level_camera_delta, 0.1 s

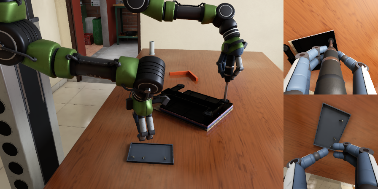R -6 431 615, 0 100 -1, 32 -1 -95, 10, tips 0 -14 130, 12 13 131, -12 13 131. L 348 342 907, -1 100 -1, 48 0 -88, 19, tips 0 21 145, 12 -17 146, -12 -15 145. Base. Camera 511, -1 42 91, 100 2 0

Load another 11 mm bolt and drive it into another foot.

R499500500500500500501t500500500i500500500m500500500 L499473500500500500485t500468483i500526488m500522490 B500500500
